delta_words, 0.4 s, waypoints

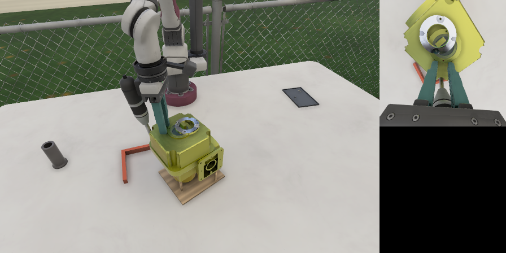R -78 351 413, 6 100 -1, -16 -1 -99, 20. Camera 561, -2 65 76, 100 4 0

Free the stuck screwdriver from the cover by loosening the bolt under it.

R right 1 down 1 away 1 tipright 3 close 1
